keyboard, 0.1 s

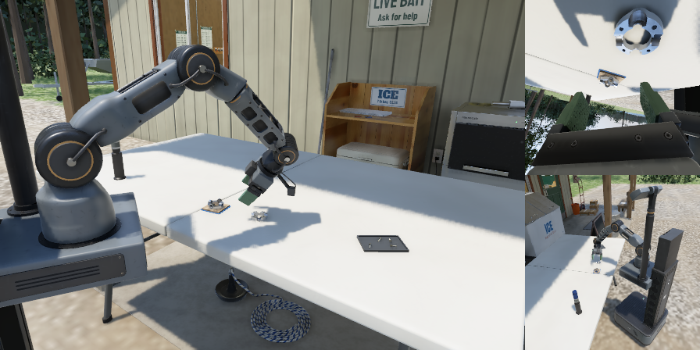R -45 394 1012, -58 77 28, -7 30 -95, 80. Base. Camera 475, 0 32 95, 100 0 0

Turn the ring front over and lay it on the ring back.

> d11 f2 s7 k1 e5 j5
